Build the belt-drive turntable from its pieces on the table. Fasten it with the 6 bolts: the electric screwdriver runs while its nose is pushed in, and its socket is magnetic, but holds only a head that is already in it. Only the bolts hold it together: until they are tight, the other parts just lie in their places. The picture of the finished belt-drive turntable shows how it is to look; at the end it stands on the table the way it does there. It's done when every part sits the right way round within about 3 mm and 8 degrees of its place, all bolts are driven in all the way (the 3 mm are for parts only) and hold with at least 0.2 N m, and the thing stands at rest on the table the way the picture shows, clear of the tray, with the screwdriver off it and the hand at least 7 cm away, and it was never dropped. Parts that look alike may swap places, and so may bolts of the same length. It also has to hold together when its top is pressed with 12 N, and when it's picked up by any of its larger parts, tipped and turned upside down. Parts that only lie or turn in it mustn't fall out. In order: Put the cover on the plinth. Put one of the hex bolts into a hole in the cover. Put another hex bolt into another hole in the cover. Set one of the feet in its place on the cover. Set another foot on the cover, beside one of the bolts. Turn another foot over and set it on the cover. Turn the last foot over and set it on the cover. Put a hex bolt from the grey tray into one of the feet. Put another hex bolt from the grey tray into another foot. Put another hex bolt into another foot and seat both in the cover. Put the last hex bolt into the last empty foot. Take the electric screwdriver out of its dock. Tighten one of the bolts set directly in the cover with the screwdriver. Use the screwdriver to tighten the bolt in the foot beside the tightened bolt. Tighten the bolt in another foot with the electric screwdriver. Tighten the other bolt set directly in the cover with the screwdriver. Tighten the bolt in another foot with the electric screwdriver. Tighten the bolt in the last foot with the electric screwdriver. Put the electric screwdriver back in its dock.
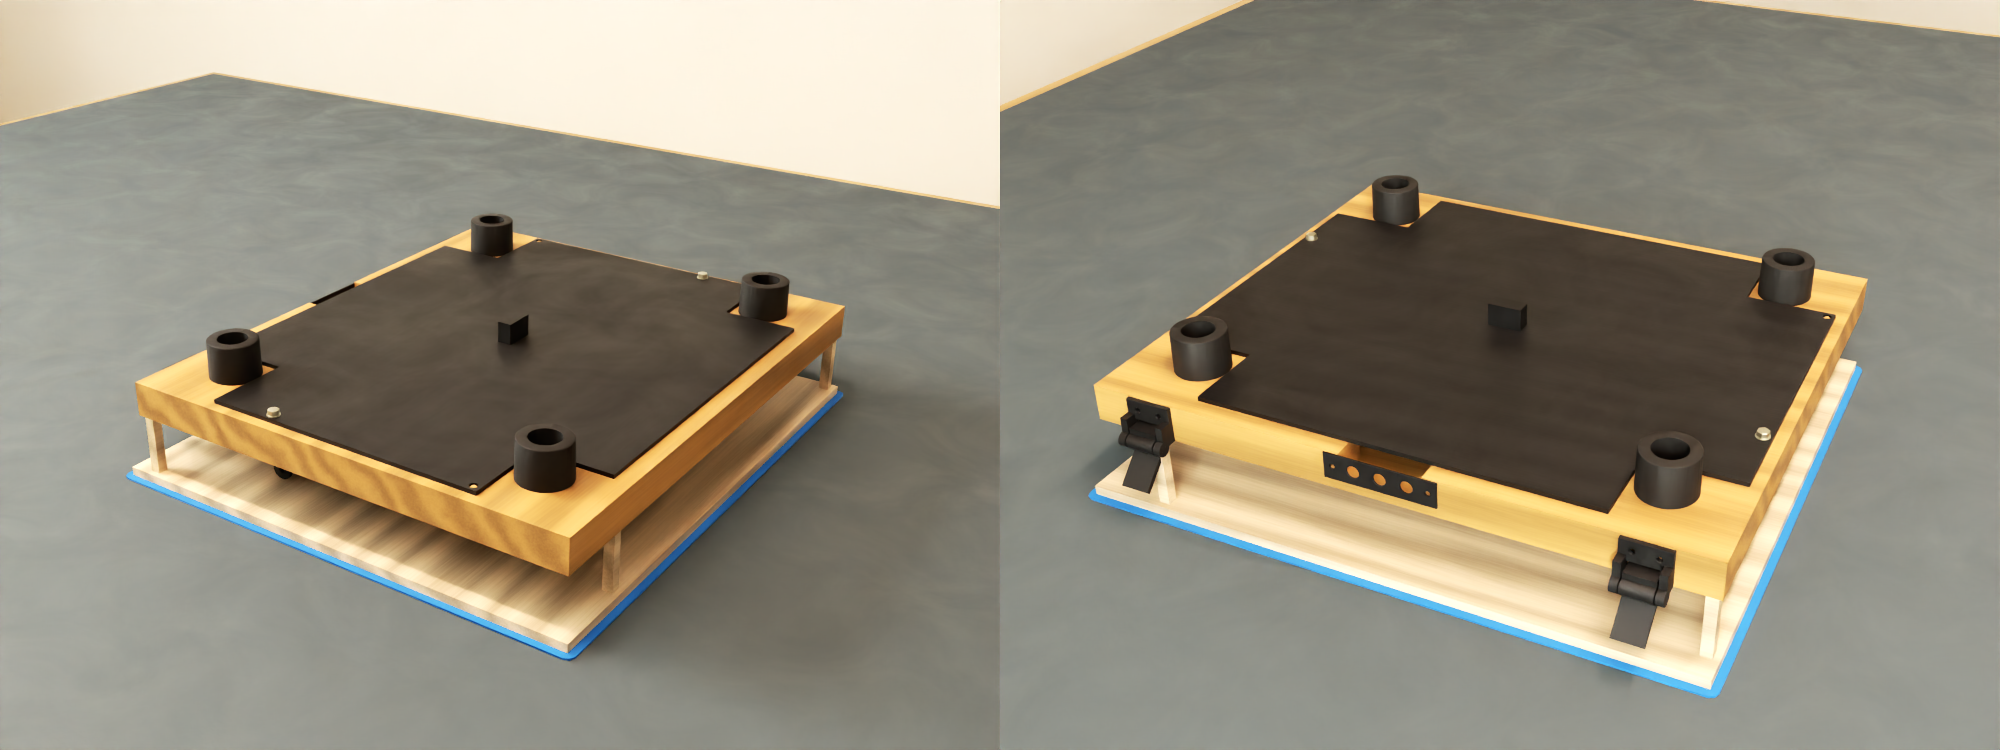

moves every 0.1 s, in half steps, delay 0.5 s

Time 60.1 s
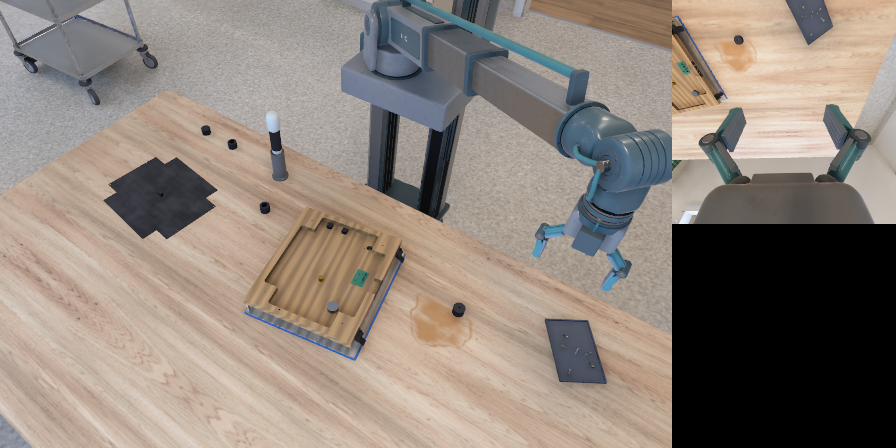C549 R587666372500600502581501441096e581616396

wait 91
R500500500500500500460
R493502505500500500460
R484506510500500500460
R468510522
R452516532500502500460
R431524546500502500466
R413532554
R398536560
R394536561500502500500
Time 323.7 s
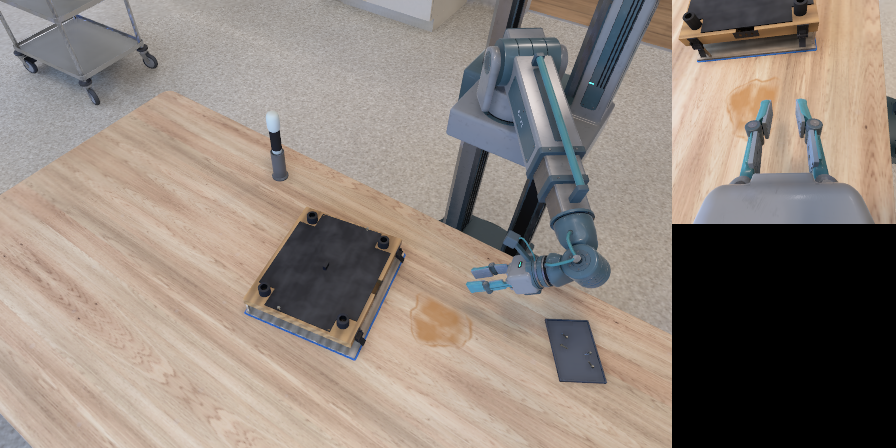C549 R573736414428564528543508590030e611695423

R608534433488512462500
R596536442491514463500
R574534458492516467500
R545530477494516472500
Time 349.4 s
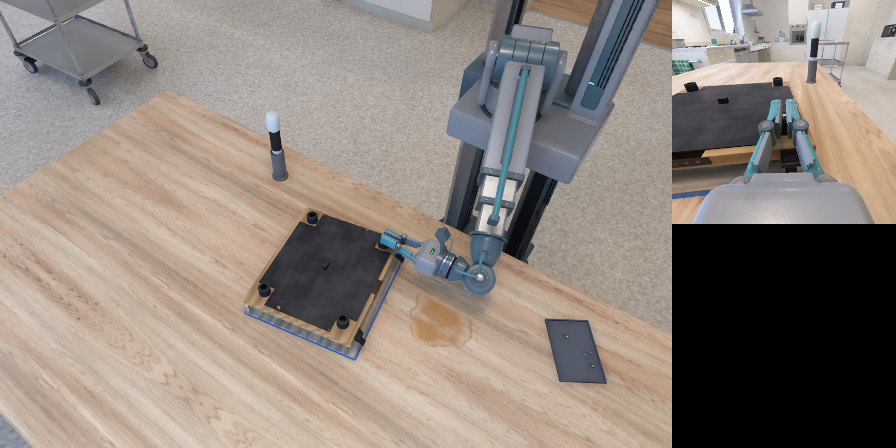C549 R524737447414493550550500587005e580729439

hold
hold
hold
hold
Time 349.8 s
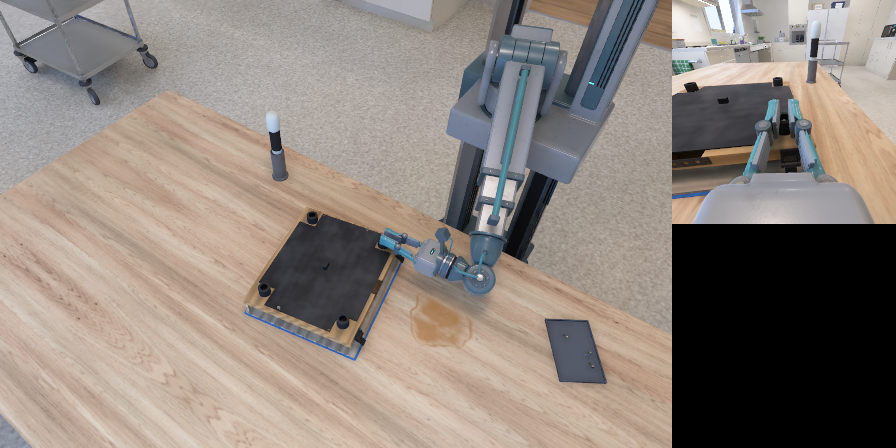C549 R524737447414493550550500587011e580729439

hold
R500498500500500500519
R500492500
R500484500
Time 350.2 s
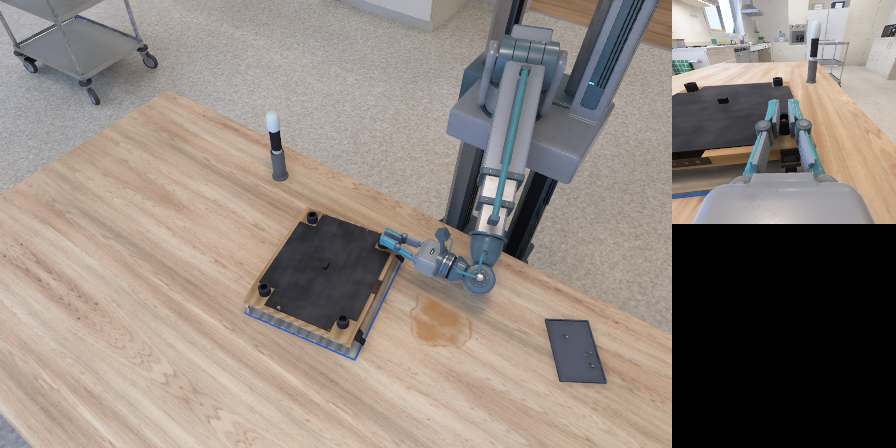C549 R524737447414493550550500587011e580729439

R498482501
R498486501
R498492501
R500496500
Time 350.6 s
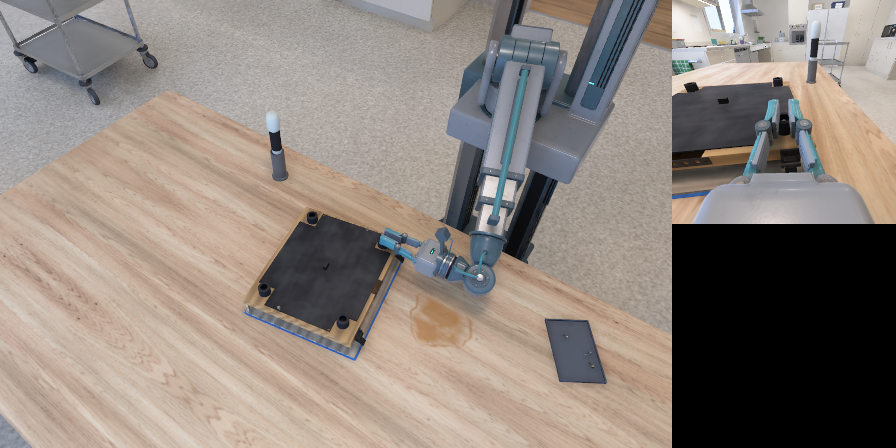C549 R524737447414493550550500587017e580729439

hold
hold
hold
hold
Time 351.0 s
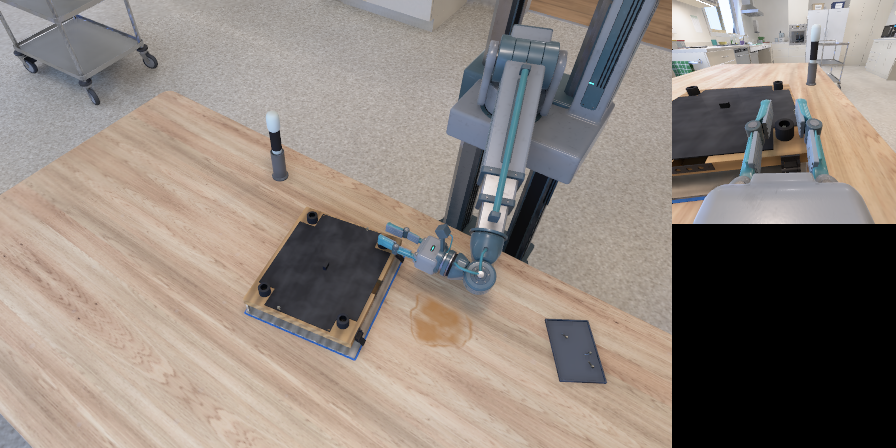C549 R524735447414493550550500587030e579726439

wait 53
R500492500494500500500
R502480499484500502500
R505476496468500505500
R509480495451500507500
R521490488441500507500
R534496481434498507500
R551504471434496505500
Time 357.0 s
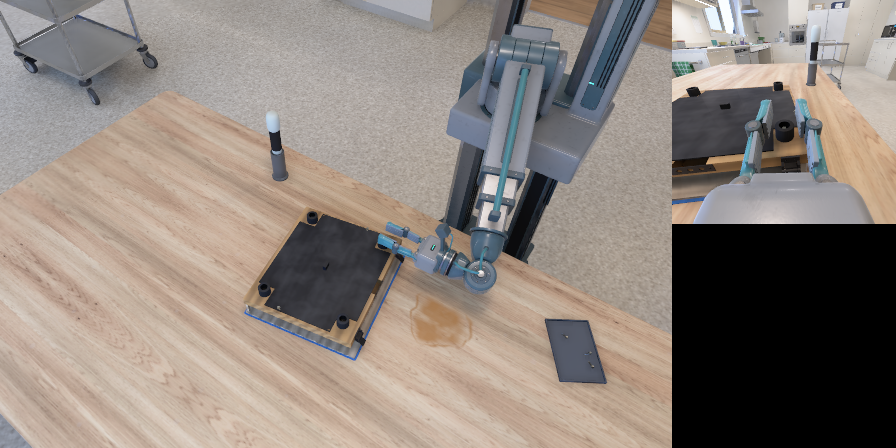C549 R524734447414493550550500587030e579726439

R565510462433494503500
R572512459432494501500
R570512464432498499500
R564512466431504497500
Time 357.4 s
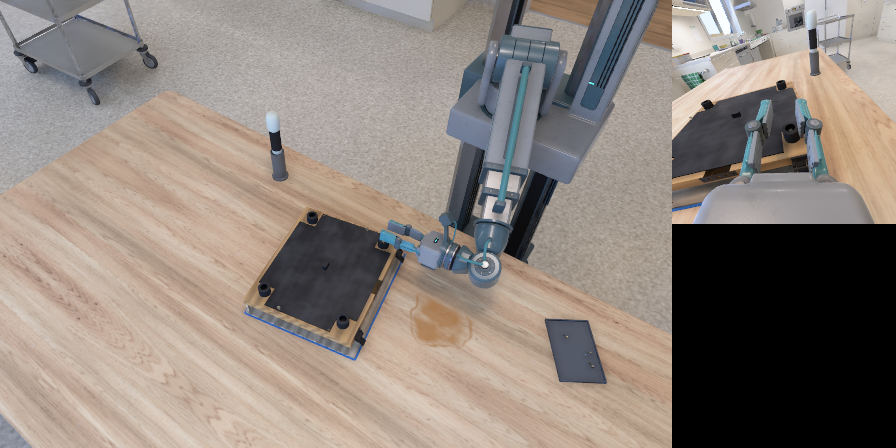C549 R525731446414503550550524584030e581718439

R560512466431508497500
R557512464432512495500
R557514462433514492500
R557514464435516490500
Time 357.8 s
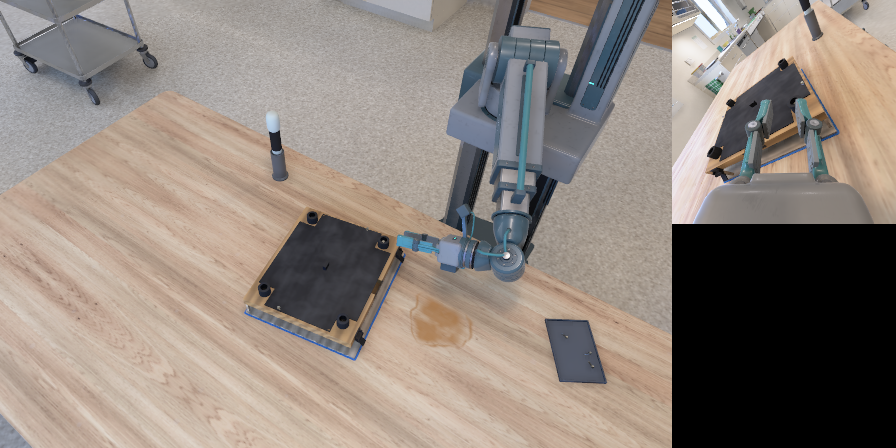C549 R535732440412520543546556569030e590711439

R557514464435518490500
R558512466436522489500
R558512466438526486500
R559512464440528486500
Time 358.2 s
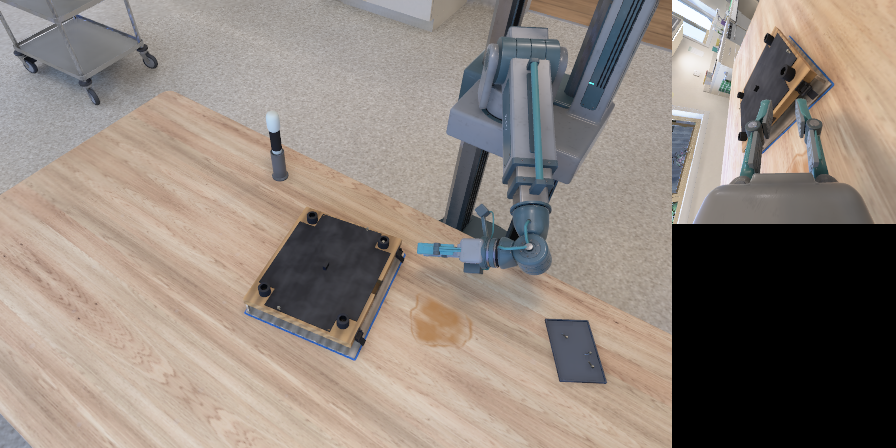C549 R546734433414537534549578539030e598704439

R557512464441530483500
R557512464443532482500
R557512464444536480500
R558512466446538479500
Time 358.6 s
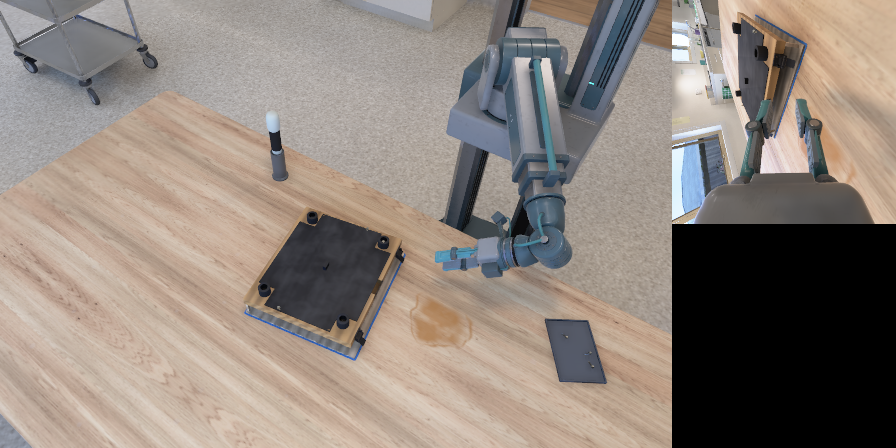C549 R556736427419554525555583501030e604699438

R561510467448540479500
R561510467451542477500
R558512466453544477500
R558512466456546473500
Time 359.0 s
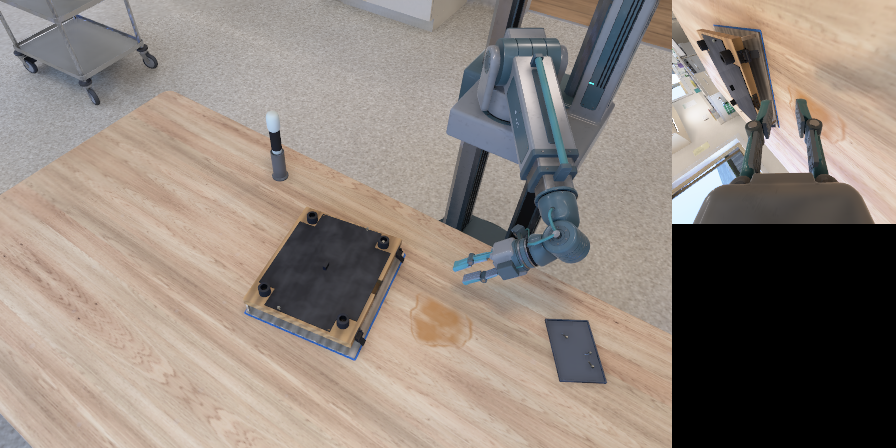C549 R566738420429568516559571462030e608694437

R561512467458548473500
R562512467460550472500
R562514465464552472500
R563514462466552472500
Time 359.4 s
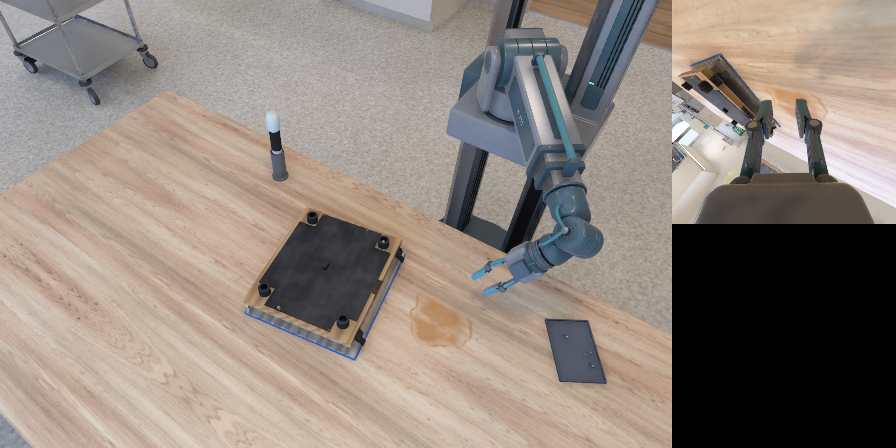C549 R577740414441580508553547429030e611690436

R564510464469554469500
R562510465471554468500
R560512466474556469500
R562514465478556468500
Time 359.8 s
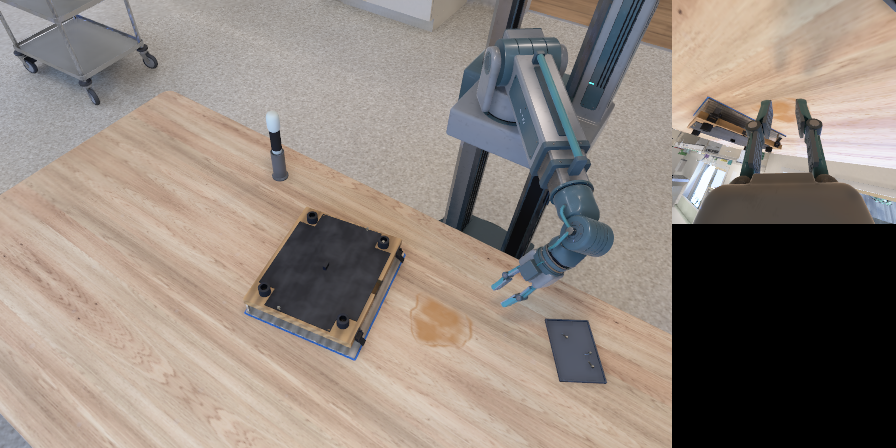C549 R587742409455589501534519408030e613688434

R566514465480556467500
R570512464483558466500
R573514461488558466500
R567514463492558465500
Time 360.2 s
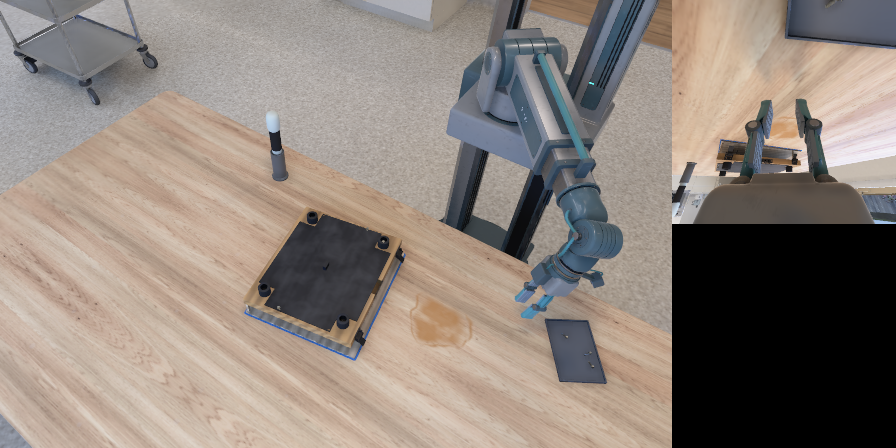C549 R598744402471596495504496400030e614687431

R554516468494560466500
R539516478497556469500
R524516485499552473500
R514514493501542478500
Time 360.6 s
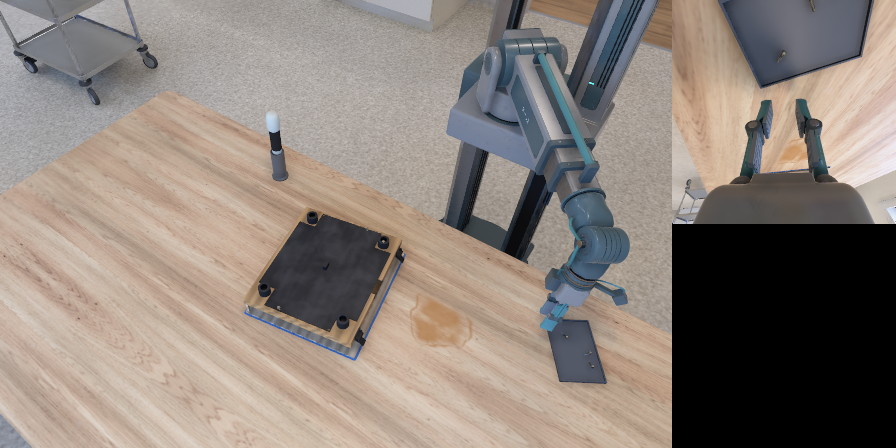C549 R609746397487599490469487406030e616687428

R508510497501530485500
R504508501501518491500
hold
R500502500
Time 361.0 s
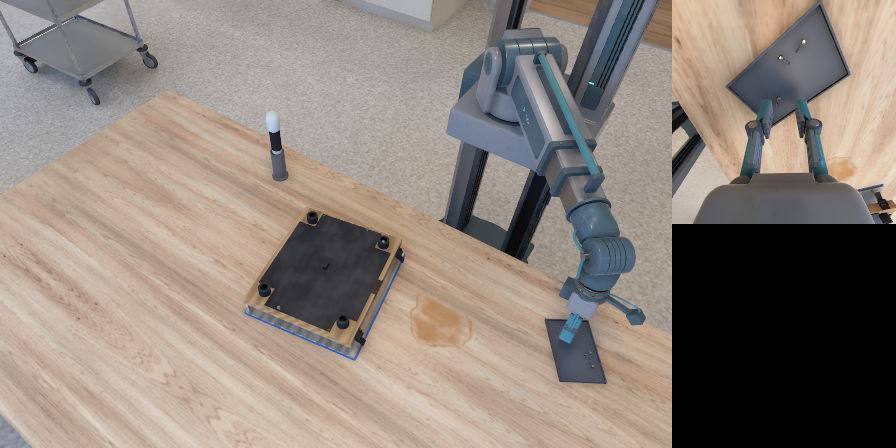C549 R619749391503599488436492424030e617689423

hold
hold
hold
hold
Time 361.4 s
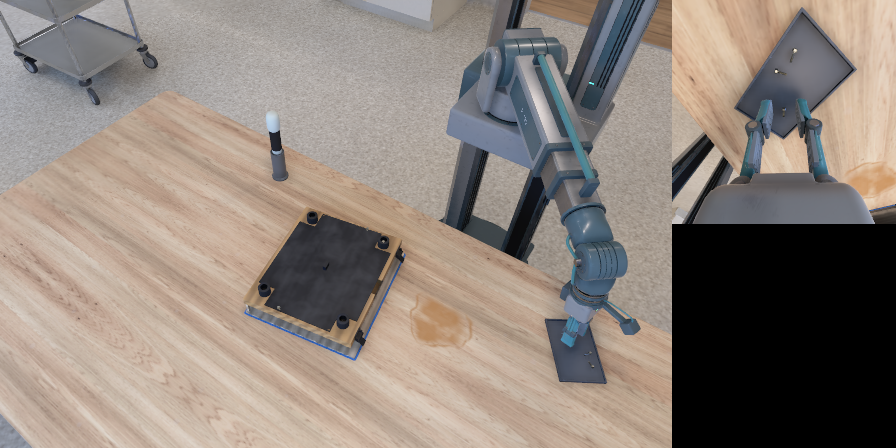C549 R621751391510599487421500439030e615691422

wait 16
R500500500500502500480
R501502497500508500500
R501506497500510500500
R501510497500508500500
R499510498
R499510498500502500500
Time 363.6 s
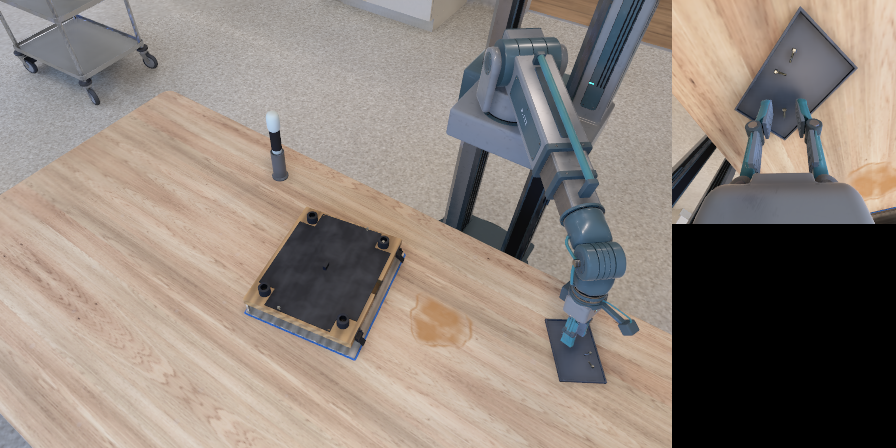C549 R621752391511599487420500440030e615691422

R500510500
R500510500
R500510500
R500508500
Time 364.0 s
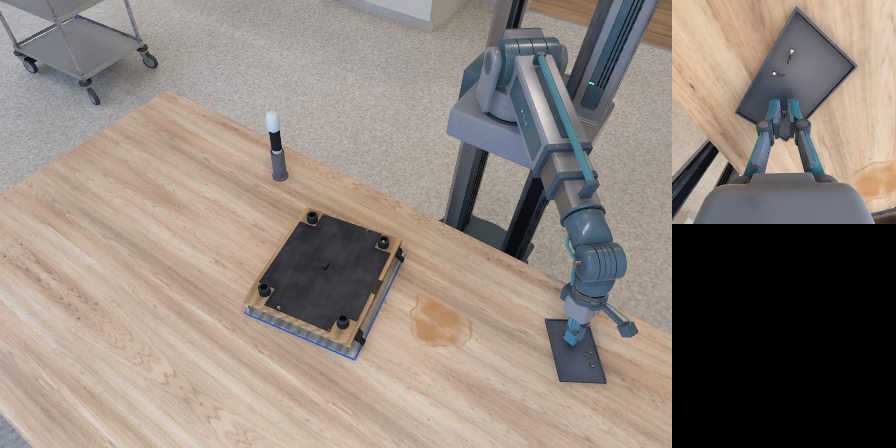C549 R621752390510599486418501443010e615692422

R500506500
hold
R500502500
R498504501
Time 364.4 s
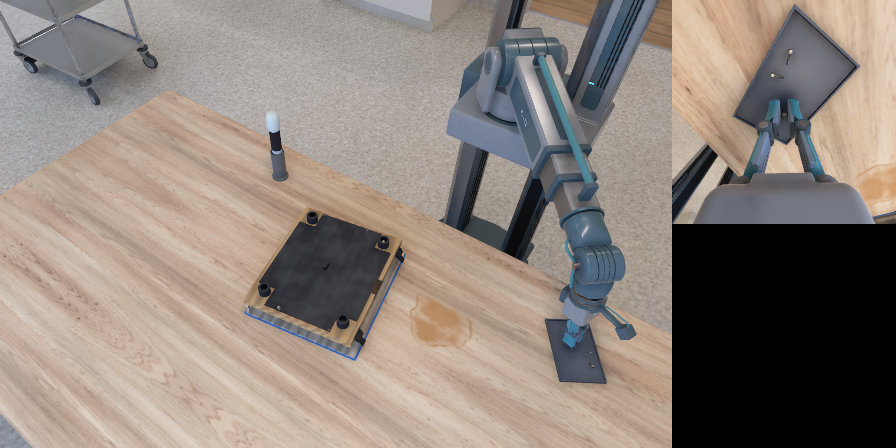C549 R621754390510599486417501444010e615694422

hold
R500500500
hold
hold
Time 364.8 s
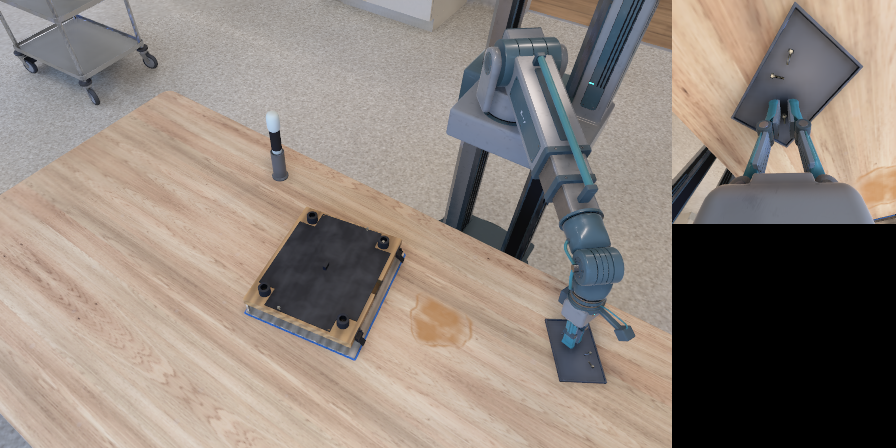C549 R621755390510599486417501444010e615695422

hold
hold
hold
hold
hold
R498502501
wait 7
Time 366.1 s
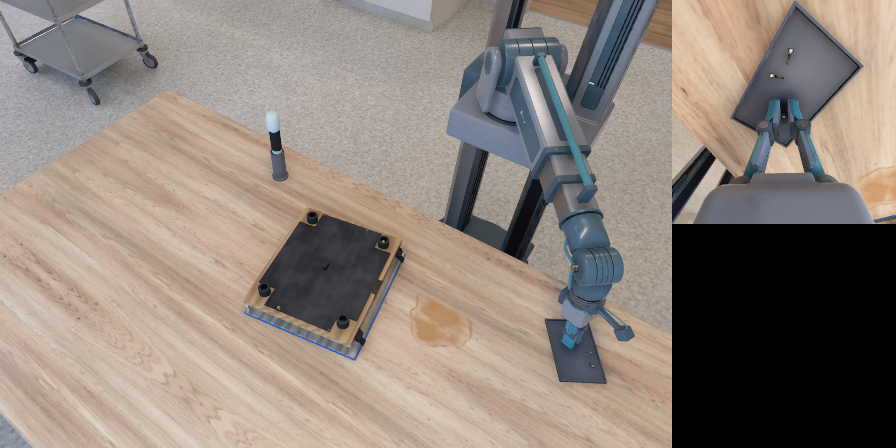C549 R621756390510599486417501444010e615695422

hold
R500502500500500500495
R500502500500500500495
R500502500500500500495
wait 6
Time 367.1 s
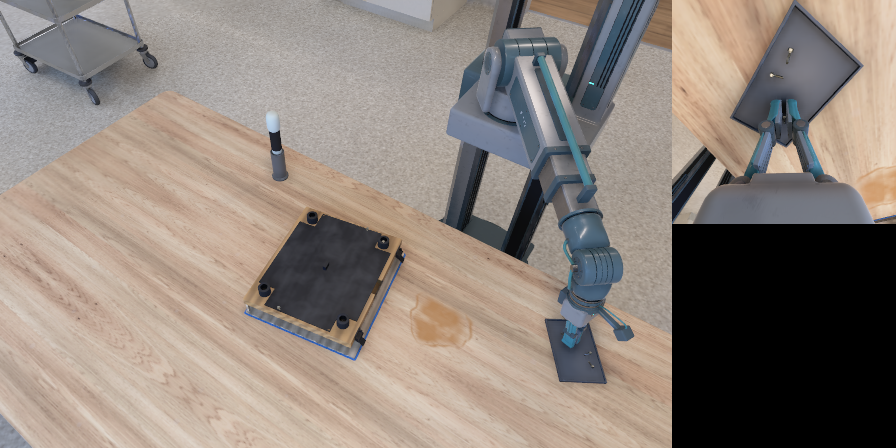C549 R621756390510599486417501444005e615695422

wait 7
R499500498
R499488498499494503500
R499476498496484508500
R494470500497468516500
R487476500497452522500
R470480500498444529500
R454480502499440532500
R431478504502440535500
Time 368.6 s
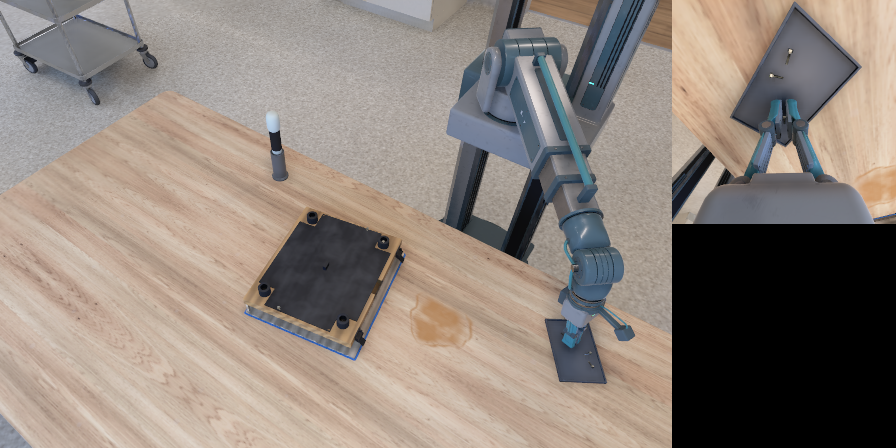C549 R621755390509599486418500442005e615694422

R414476503507440538500
R411478502510440539500
R418482502514440538500
R423486505515442537500
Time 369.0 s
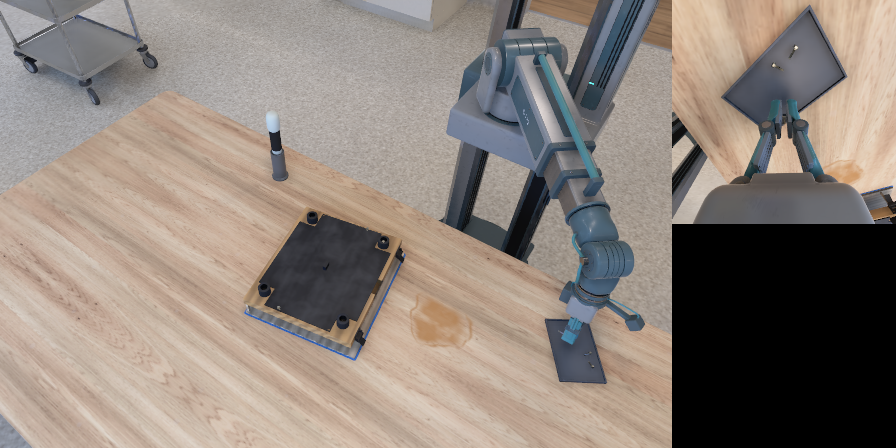C549 R617750390500599486438489422005e617691422

R425488504520442537500
R426488501524444536500
R427486499526444535500
R427484499529446534500
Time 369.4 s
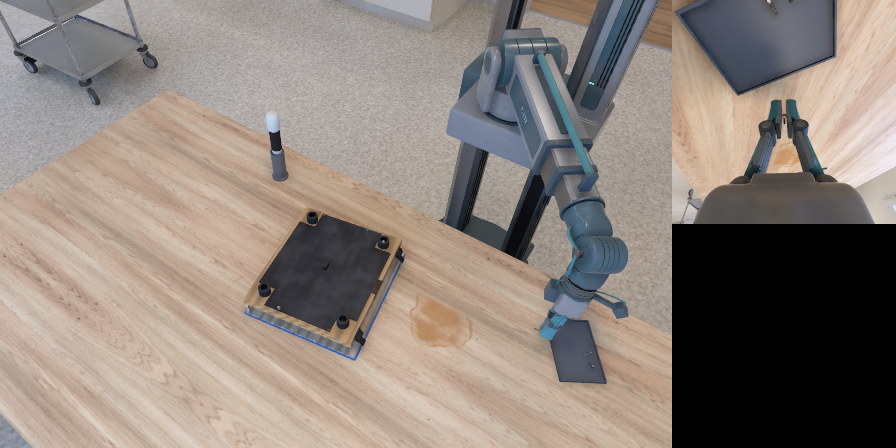C549 R603746390483598486473482405005e614688423

R426482501532446535500
R426484501536448534500
R426484501538450533500
R423486500541452532500
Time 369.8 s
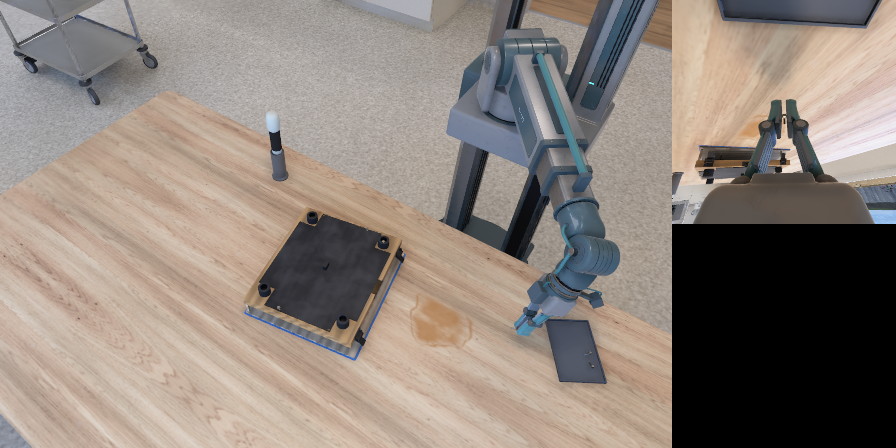C549 R591744390467594489511493401005e611688423

R423486500543452531500
R423486500547454530500
R424484502549456529500
R425484504551458528500
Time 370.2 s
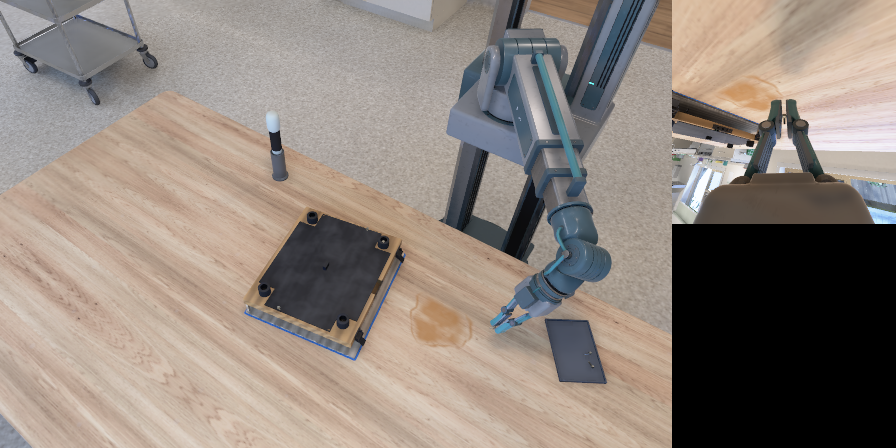C549 R578741390452587494541516410005e607688420

R427484505552460526500
R432484506554462525500
R433486503556464525500
R433486503558466524500
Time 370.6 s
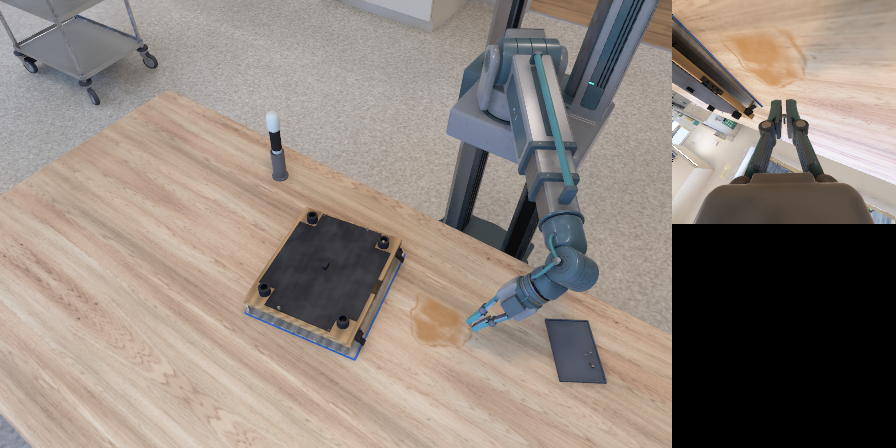C549 R565739390438578500558546433005e603691417

R431486504561470522500
R431486504563472520500
R430486502564474519500
R430484502564476517500
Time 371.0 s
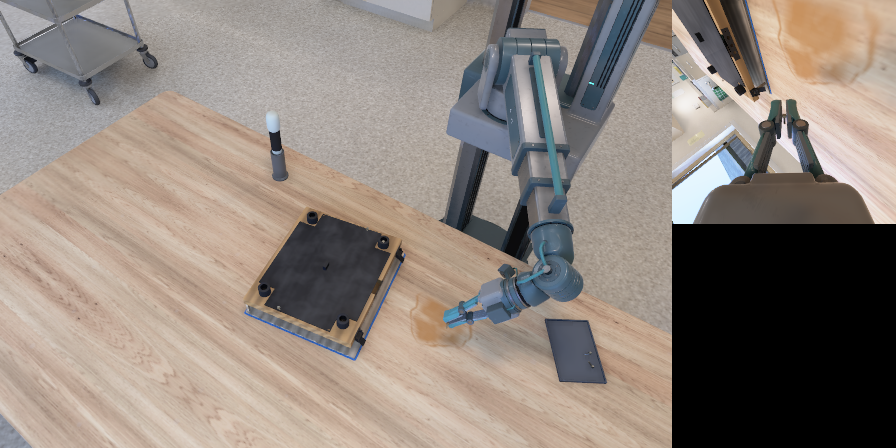C549 R552736391426567506561572467005e598693414

R430482502566478517500
R430482502567482516500
R432482501567484514500
R432482499569486513500
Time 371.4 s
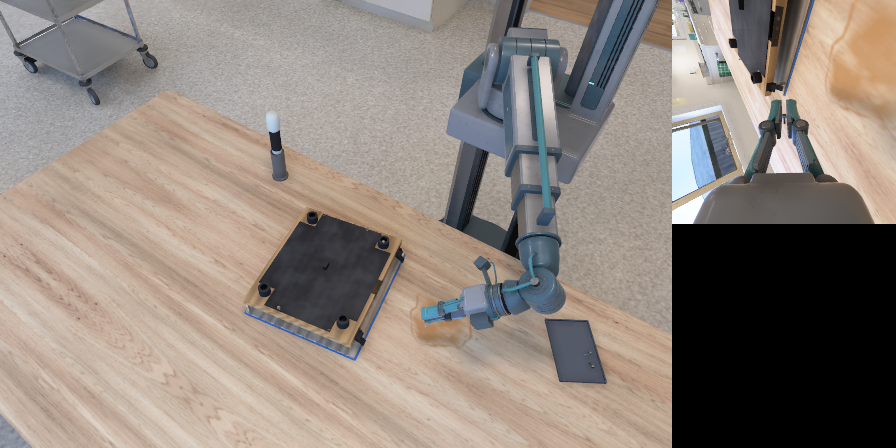C549 R540734392416553513554584507005e592698410

R432482499568488512500
R430482500570490511500
R430484502569494509500
R432484501571496508500
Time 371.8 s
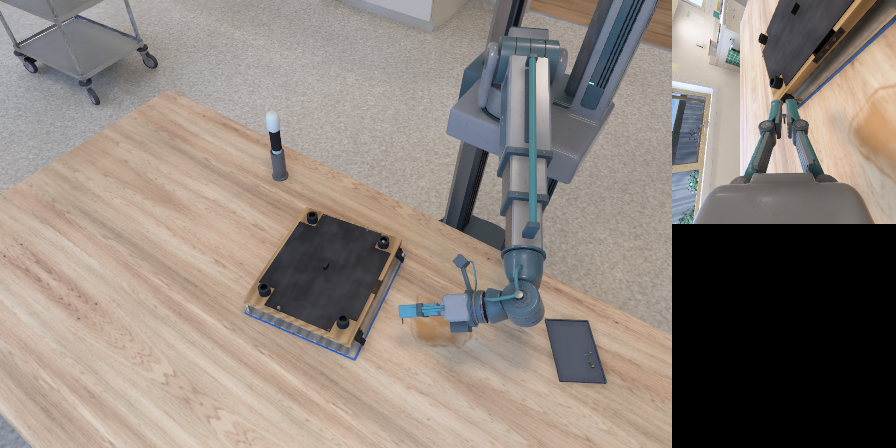C549 R528731392410538520543578546005e585702406

R434484500569498507500
R441486500563500505500
R449488501555502504500
R463492503539502503500
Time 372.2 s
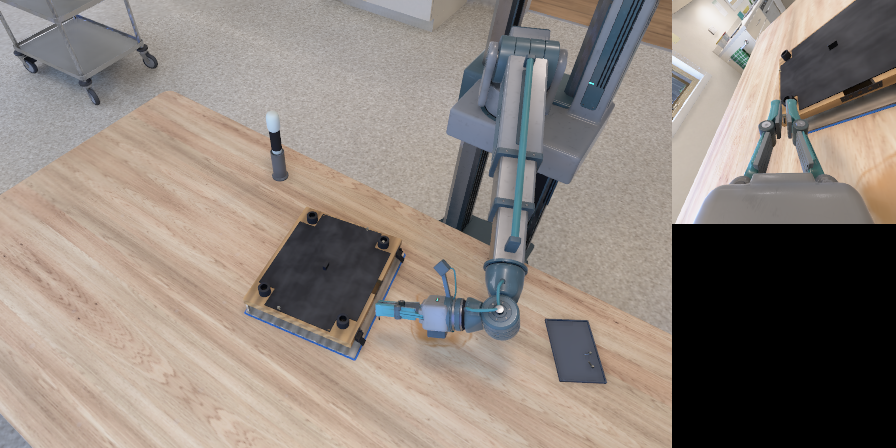C549 R516728393406522526534554577005e577707402

R474496503527502503500
R482498502516502503500
R487498500511500502500
R489496500509500501500
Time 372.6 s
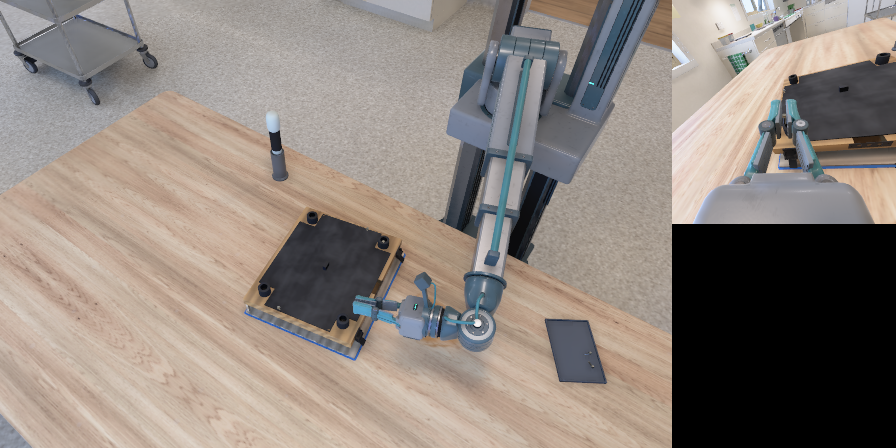C549 R505725393405507531532521592005e567713398

R492496501508500499500
R494496500
hold
hold
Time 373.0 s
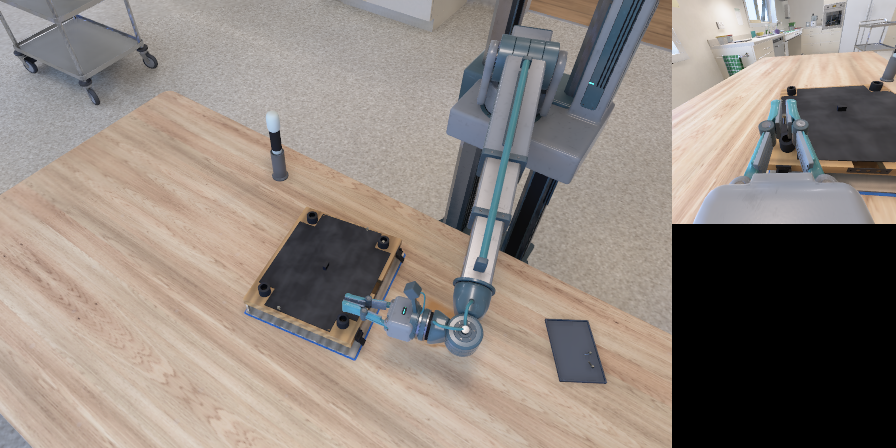C549 R500724394406500533533506594005e562716397

hold
hold
hold
hold
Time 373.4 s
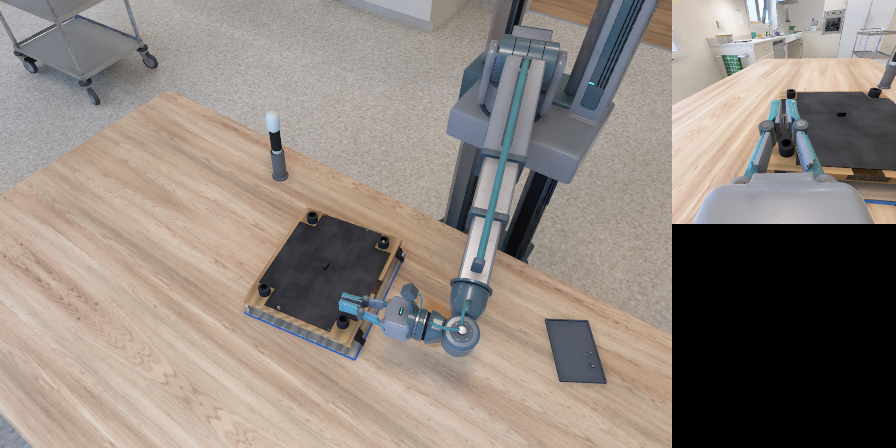C549 R499724394406499533533502594005e561716397

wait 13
R500504500
R500520500
R503536501
R503548501
R503552501
R503544501
R503534501
hold
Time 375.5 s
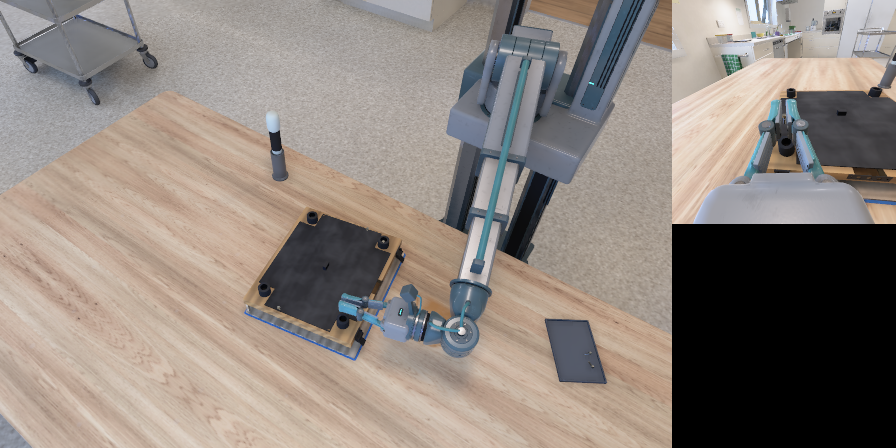C549 R499725394406499533533502594005e561717397

hold
R500502500
hold
hold
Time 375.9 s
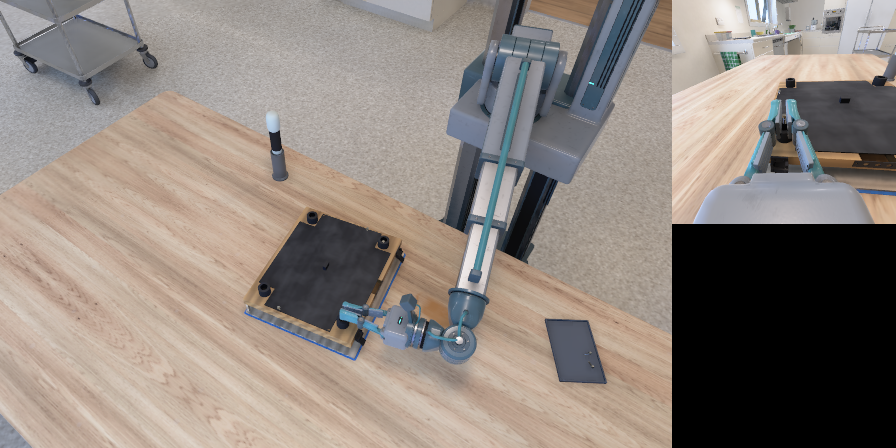C549 R499734394406499533533502594005e561724397

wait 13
R499504498
R499506498
R499508498
R498508501
R498508501
R500508500
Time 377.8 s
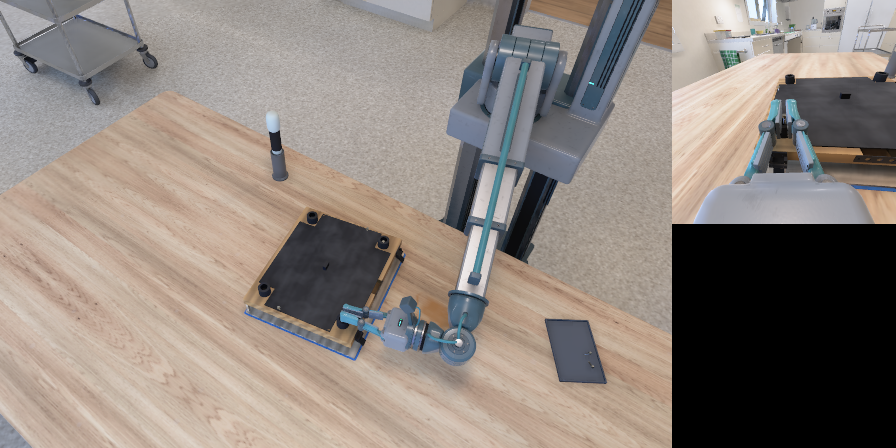C549 R499735394406499533533502594005e561726397

R500508500
hold
hold
hold
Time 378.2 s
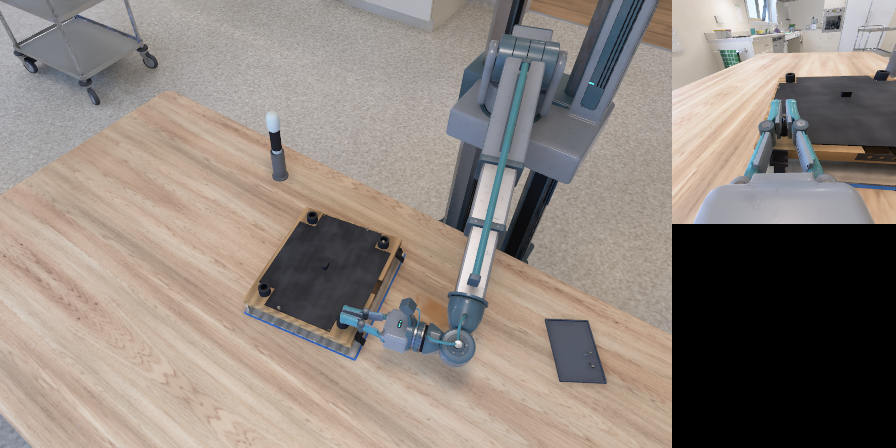C549 R499736394406499533533502594005e561727397

R500502500
hold
R500504500
R500506500
